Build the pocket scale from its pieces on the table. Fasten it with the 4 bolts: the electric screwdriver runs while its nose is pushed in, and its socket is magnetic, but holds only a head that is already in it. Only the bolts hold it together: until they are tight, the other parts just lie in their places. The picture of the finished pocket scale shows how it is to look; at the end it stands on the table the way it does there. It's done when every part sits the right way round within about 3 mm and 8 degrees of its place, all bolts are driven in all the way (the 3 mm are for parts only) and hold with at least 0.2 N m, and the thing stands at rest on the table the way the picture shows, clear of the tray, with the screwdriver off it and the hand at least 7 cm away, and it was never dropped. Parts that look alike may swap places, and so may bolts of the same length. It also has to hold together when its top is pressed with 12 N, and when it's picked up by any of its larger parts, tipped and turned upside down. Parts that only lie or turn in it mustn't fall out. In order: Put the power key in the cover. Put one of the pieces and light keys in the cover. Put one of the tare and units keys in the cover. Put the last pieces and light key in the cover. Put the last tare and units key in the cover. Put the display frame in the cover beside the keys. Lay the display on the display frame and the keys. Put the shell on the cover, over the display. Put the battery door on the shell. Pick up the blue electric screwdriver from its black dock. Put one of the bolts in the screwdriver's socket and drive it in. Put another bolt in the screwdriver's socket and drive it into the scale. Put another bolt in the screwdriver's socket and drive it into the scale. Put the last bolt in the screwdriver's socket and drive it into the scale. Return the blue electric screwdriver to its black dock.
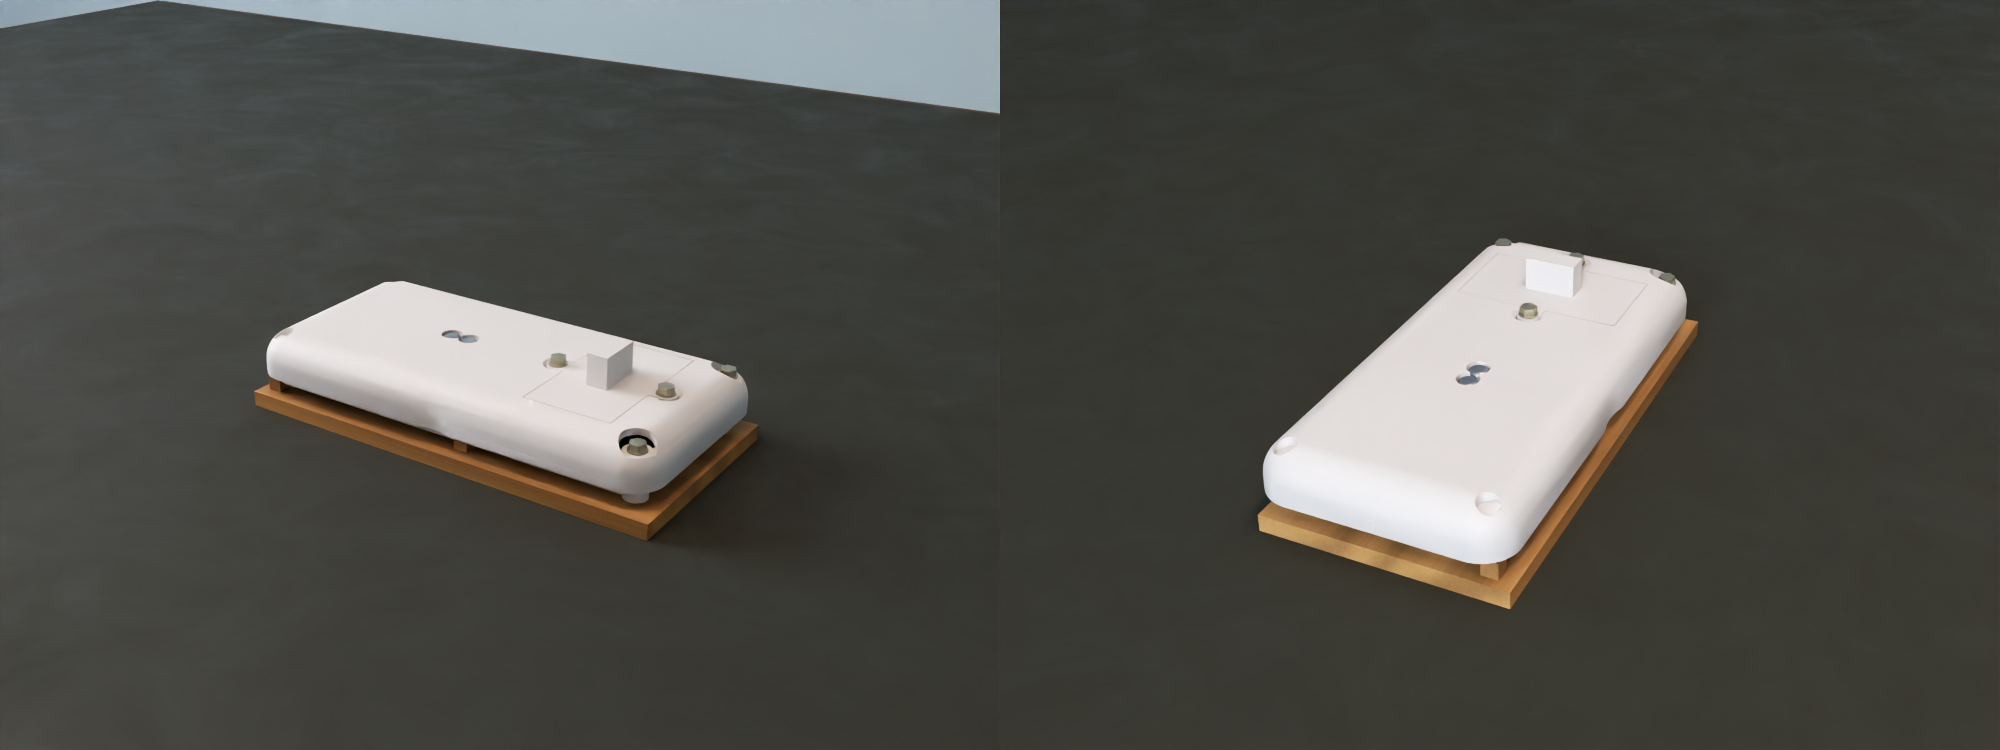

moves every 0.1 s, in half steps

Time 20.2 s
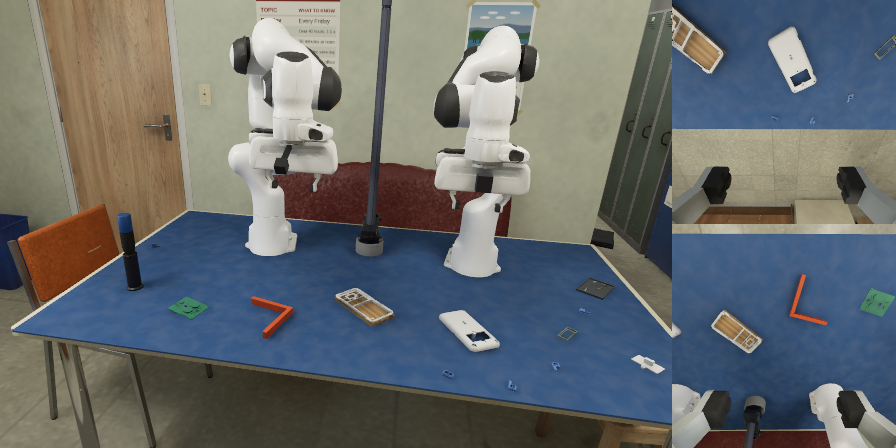C521 R476575497500600500402499518080e446505612 L582582488499600500598501482080e621505599

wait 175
R500500500500500500460 L500500500500500500460
R493504505500502500460 L500508496500496500460
R482510513500504500460 L499520488500492500460
R461520523500506500461 L498544477500484500464
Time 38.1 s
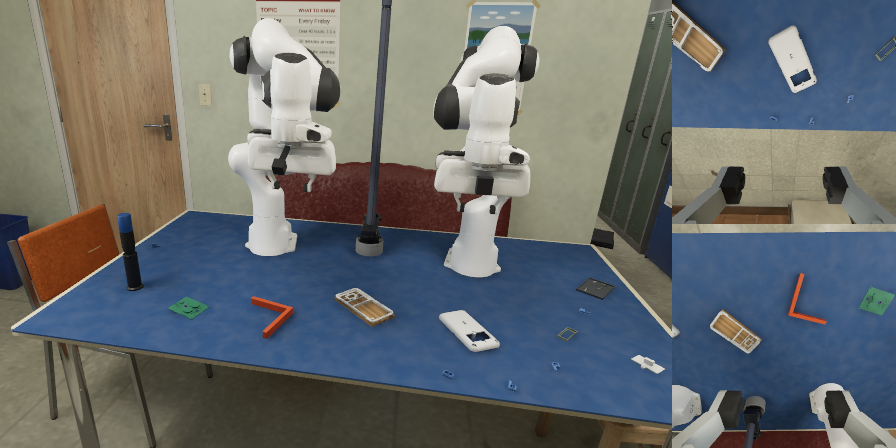C521 R474576498499600500402499519054e446505614 L582584487499600500599501485052e620505597

R442530536500510500500 L494568463500474500500
R426538545500512500500 L493588456500468500500
R418540551500514500500 L491594455500464500500
R418540555500514500500 L494594454500464500500
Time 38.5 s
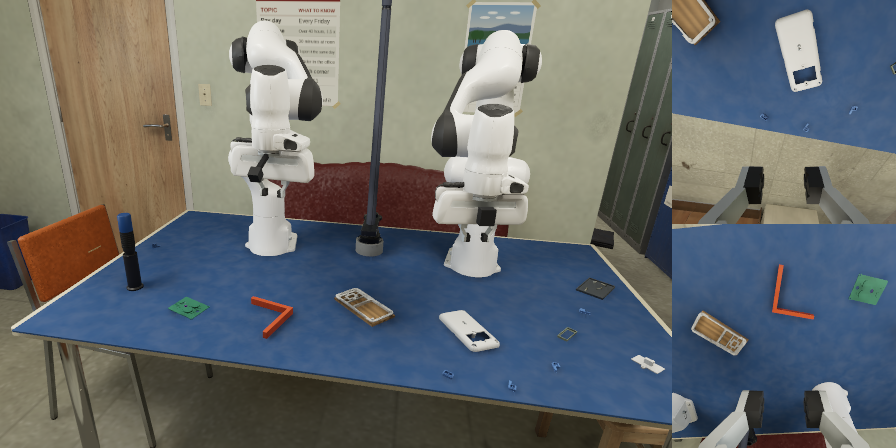C521 R460584507500600500404500527030e444505623 L580601478500600501600500507030e616505583

R416542556500514500500 L495594453497464501500
R417542557500512500500 L496594451497464501500
R416542556500514500500 L496594451498464499500
R417542552502514501500 L495594453498464499500
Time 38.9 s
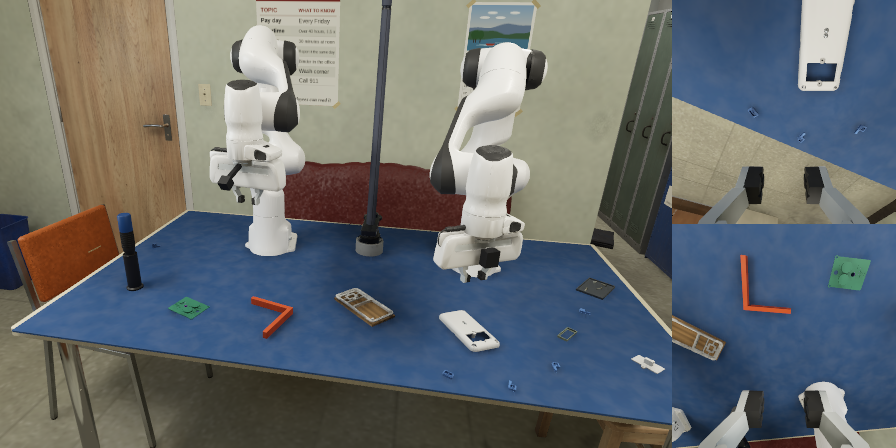C521 R443593520500600500407500536030e442506635 L579620468500600501594500534030e612509564

R416542552501514503500 L492592453497464501500
R416540552501514503500 L493592452497464501500
R417540554500514500500 L494594450497464501500
R417540554500514500500 L493594447497464501500
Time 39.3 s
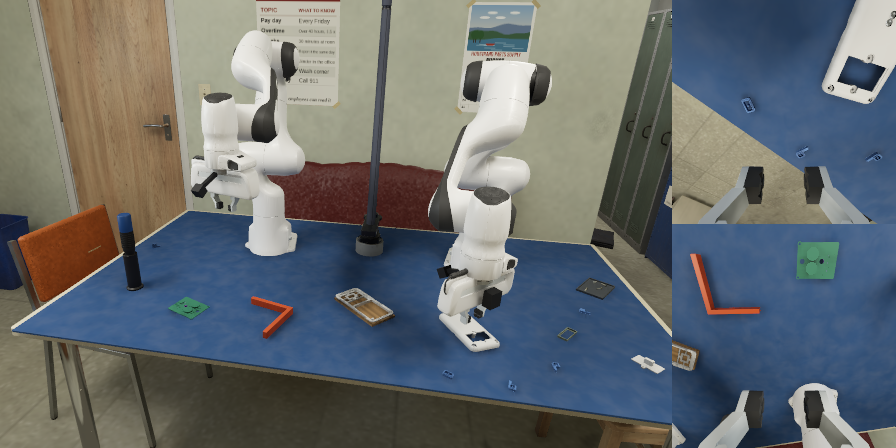C521 R425601531500600500411500546030e442507642 L578640458500600500582500558030e608517546

R416540552500514500500 L494588445498466499500
R416538552501514503500 L494576445498470499500
R417540554501514503500 L493560452497474501500
R419542553499514502500 L494542463497480501500
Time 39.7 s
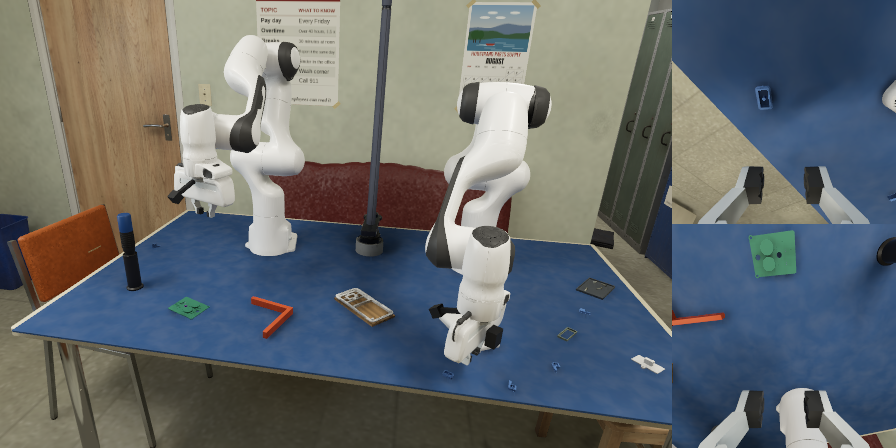C521 R408610542500600500416500554030e443508645 L577656447500600500566500575030e604530532

R422544552500514500500 L494524477497488501500
R426542554502514501500 L495512488498494499500
R427542560501514503500 L498504495500498500500
R427542564501514503500
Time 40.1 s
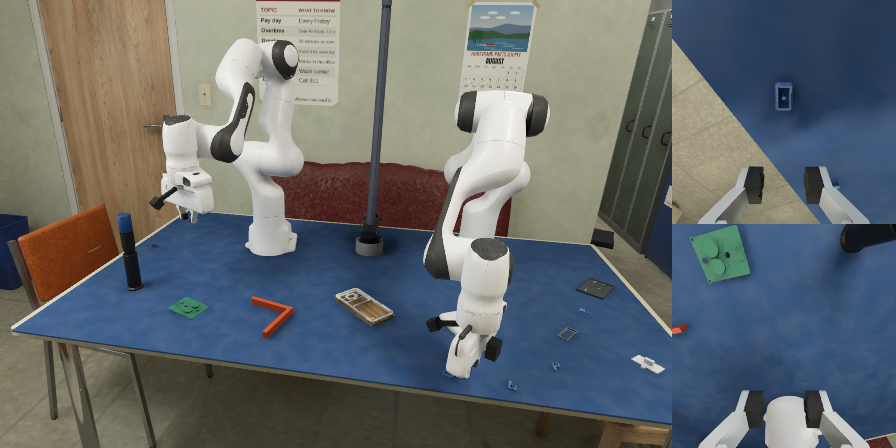C521 R392619555501600500422500562030e444507643 L576660444500600500562500579030e602533529

R427542569499514502500
R426544570500514500500
R427544569502514501500
R428544567501516503500
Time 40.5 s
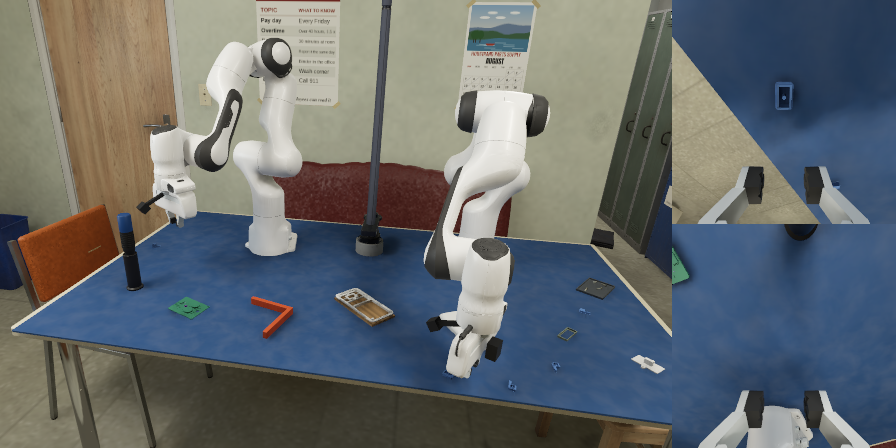C521 R378628569501600500428501570030e441506638 L576659444500600500562500579030e602533529

R426544566501516503500
R427544569501514503500
R428540571501514503500
R428540571501514503500
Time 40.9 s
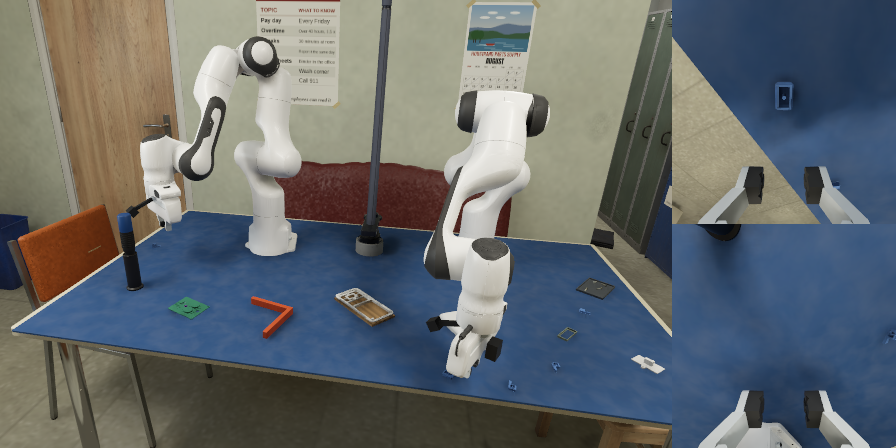C521 R363637584501600500436501577030e433506629 L576659444500600500562500579030e602533529

R429542574502514501500
R430546572502514501500
R429548569501514503500
R434550565501514503500
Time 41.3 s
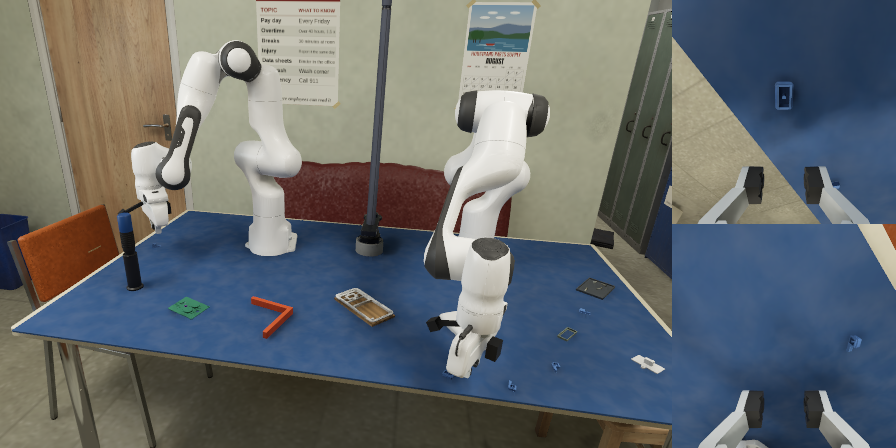C521 R349646599501600499444501583030e421508613 L576659444500600500562500579030e602533529

R439552563503514504500
R448552554504514502500
R456550543502512501500
R468538528
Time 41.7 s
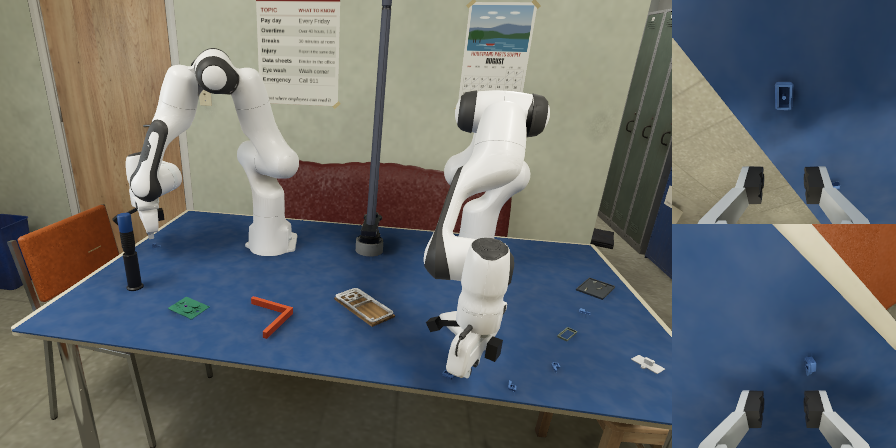C521 R338656611501600500452501588030e407516601 L576659444500600500562500579030e602533529

R480526517502504501500
R490512506
R497506501499502502500
hold
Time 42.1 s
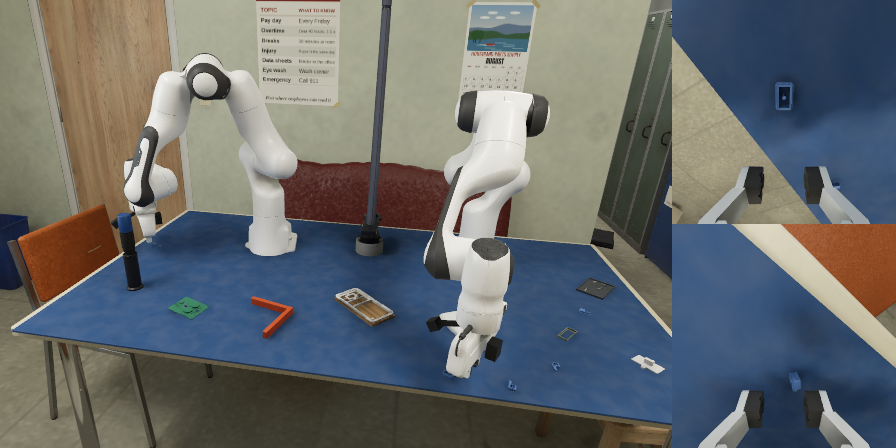C521 R336660613501600500454500589030e402519599 L576659444500600500562500579030e602533529

R498500499500500500500
hold
hold
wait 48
L499502502500500500493
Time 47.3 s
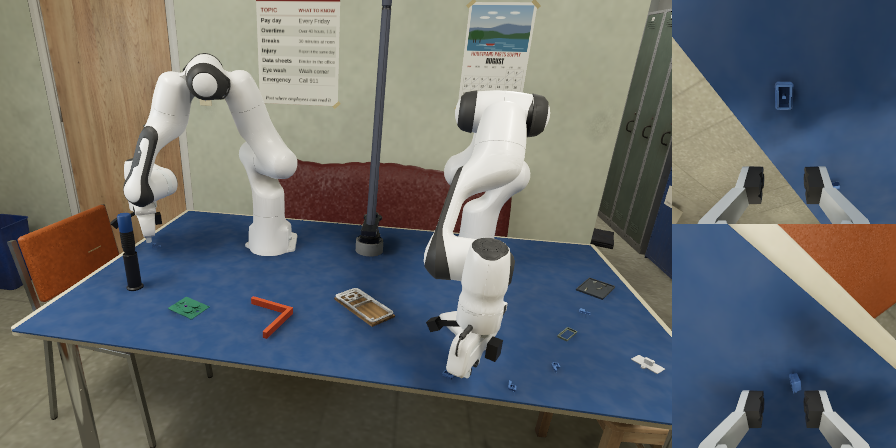C521 R336660613501600500454500589030e402519599 L576659444500600500562500579030e602533529

L491508509
L480514517500502500500
L467522526
L461526529500502500500
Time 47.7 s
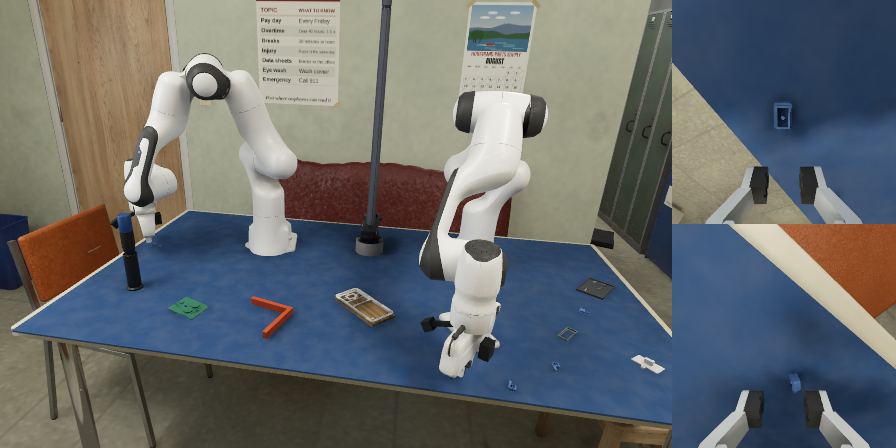C521 R336660613501600500454500589030e402519599 L572662447500600500562500578023e601534529

L464526527
L478522518500502500500
L489518508
L496516503
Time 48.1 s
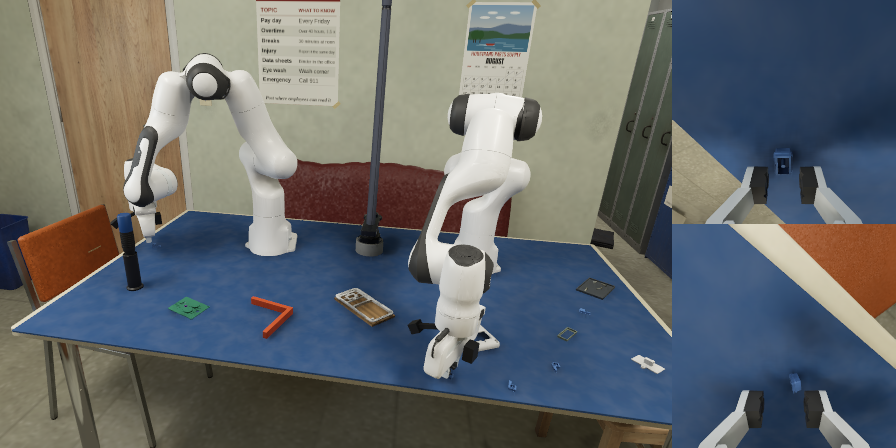C521 R336660613501600500454500589030e402519599 L567667452500600500563500577023e598535529

L500512500
hold
L500502500
hold
hold
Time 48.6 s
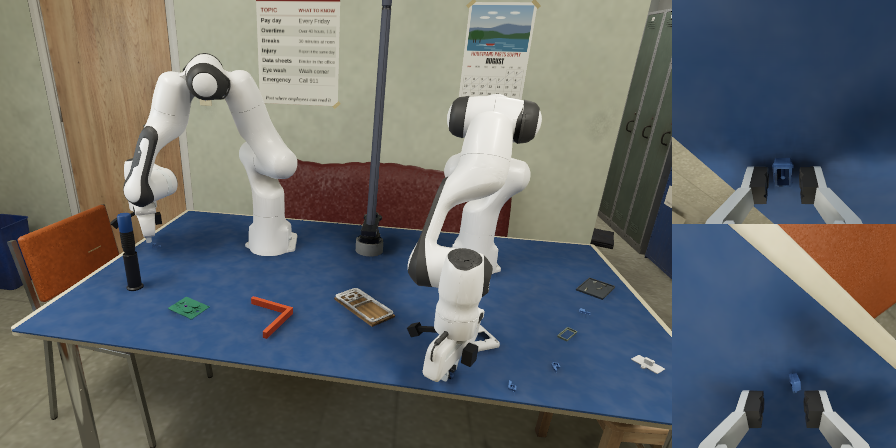C521 R336660613501600500454500589030e402519599 L567669452500600500563500577023e597536528

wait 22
L500500500500500500497
hold
hold
L500500500500500500497
hold
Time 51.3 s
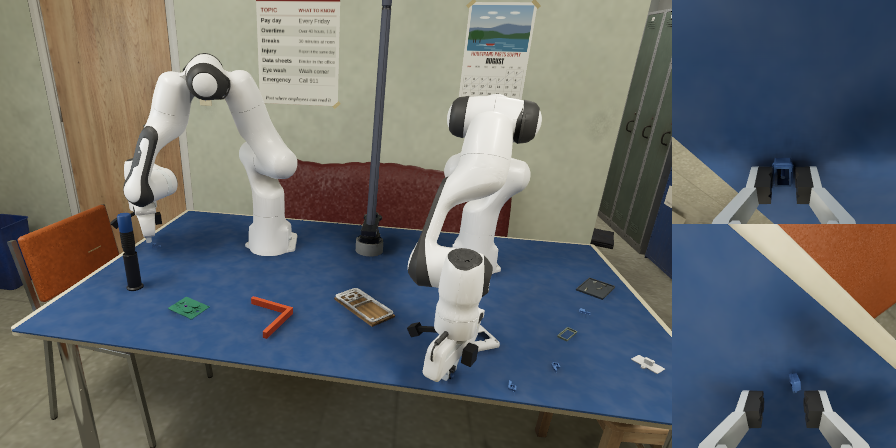C521 R336660613501600500454500589030e402519599 L567669452500600500563500577017e597536528

L500500500500500500497
hold
L500500500500500500497
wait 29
L500498500500500500495
L500486500
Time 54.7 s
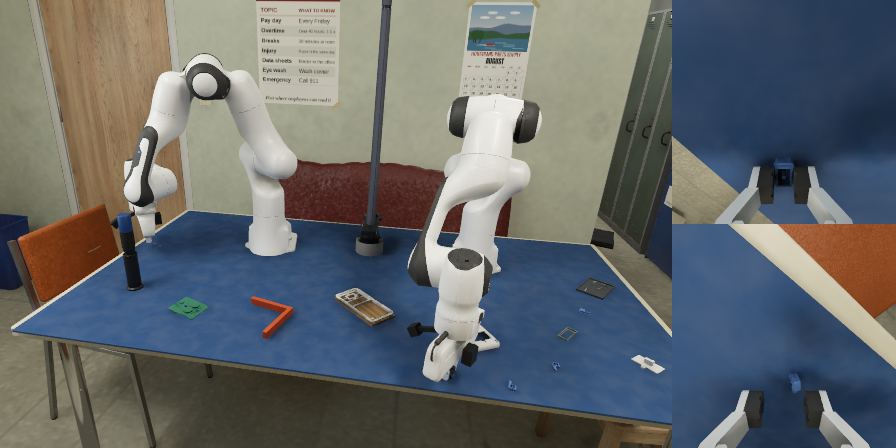C521 R336660613501600500454500589030e402519599 L567669452500600500563500577014e597536528

L496468503500504500500
L487446516500518500500
L478436534500532500500
L465440552500546500500
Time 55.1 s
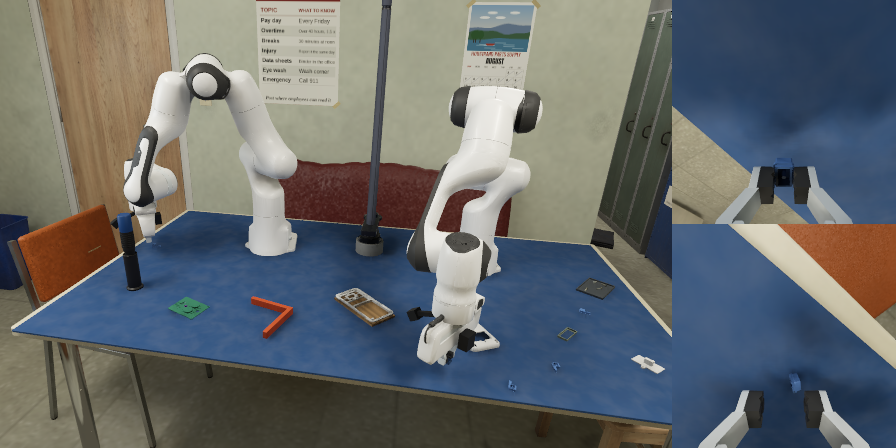C521 R336660613501600500454500589030e402519599 L564659455499600499572501569014e599530534

L452454568501552498500
L447472578501554498500
L445484582502554501500
L446494585502552501500
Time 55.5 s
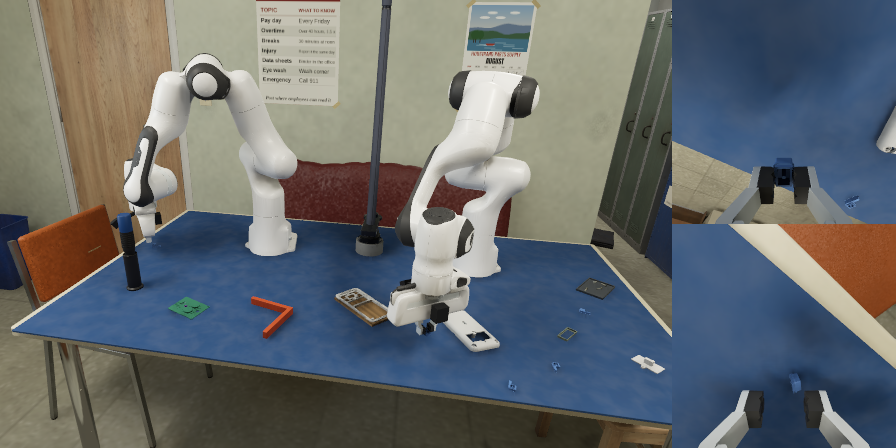C521 R336660613501600500454500589030e402519599 L554652470500600499593501536014e600522543

L445498587502550501500
L445500587501552498500
L445500587501552498500
L444500588500550500500
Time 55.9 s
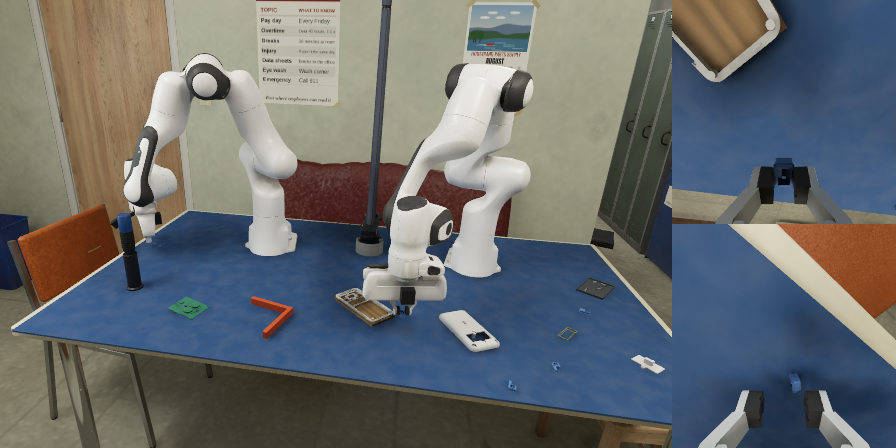C521 R336660613501600500454500589030e402519599 L543651489500600500600500498014e598518549

L445502587502550501500
L445500587502550501500
L445498587502550501500
L445498587500550500500
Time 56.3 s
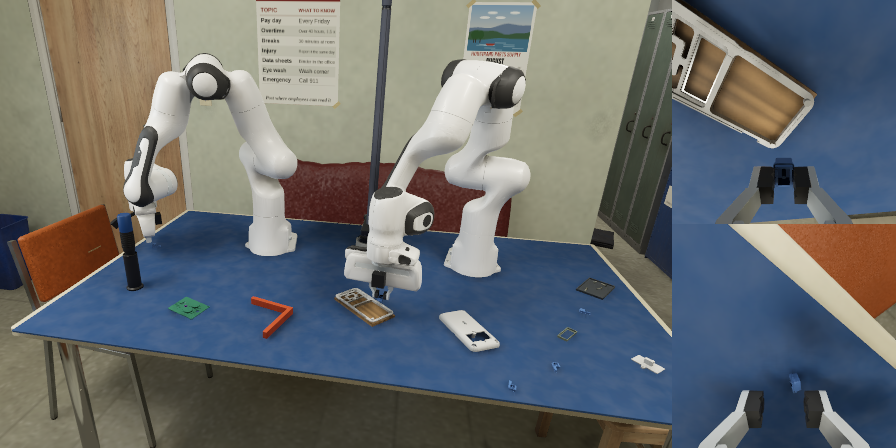C521 R336660613501600500454500589030e402519599 L531651507500600500592500462014e595517554

L446502585500550500500
L444504584500550500500
L449510579502548501500
L457520568503542499500
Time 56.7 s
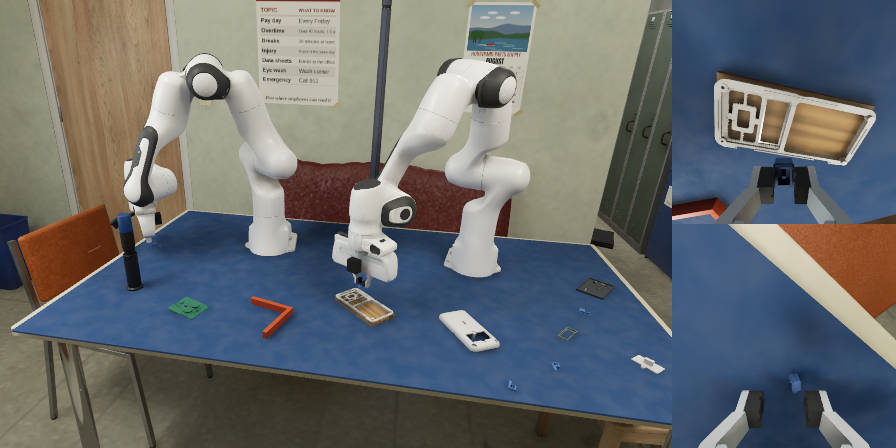C521 R336660613501600500454500589030e402519599 L520652525500600500573500431014e591517557

L468530551502532501500
L480532530500520500500
L490530515500510500500
L496524504
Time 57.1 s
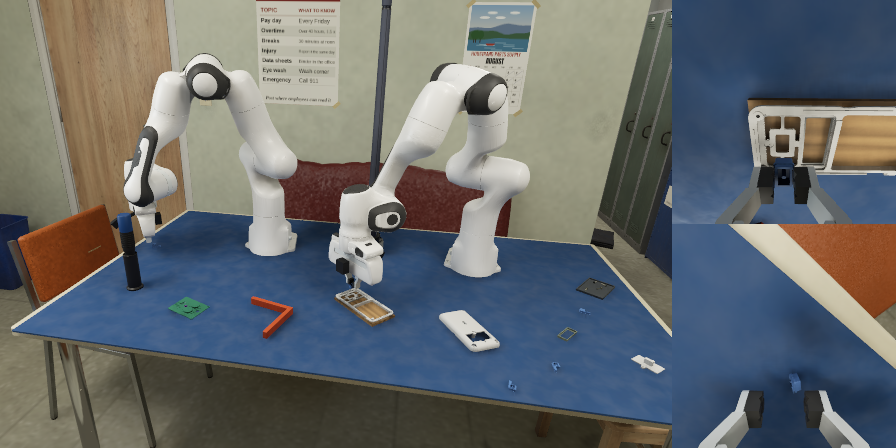C521 R336660613501600500454500589030e402519599 L515658533501600500560500420014e586520554

L498520499
L500512500
hold
hold
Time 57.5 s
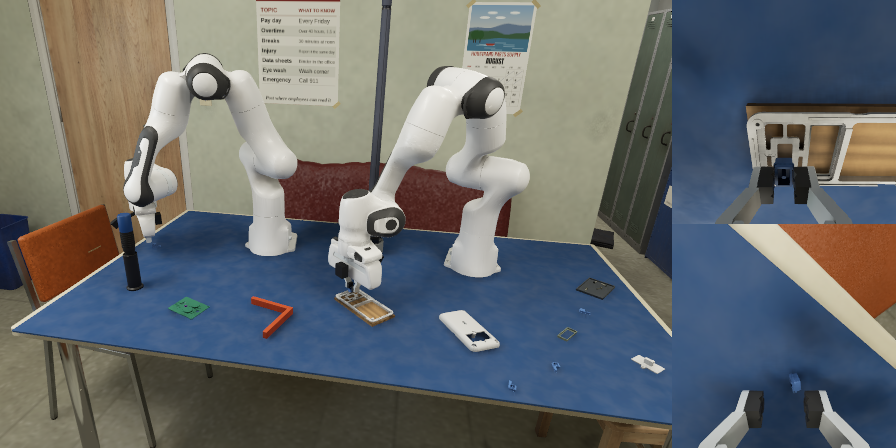C521 R336660613501600500454500589030e402519599 L515661533500600500560500420014e584522553

hold
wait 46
L498504499
L498512499500502500500
L498516499
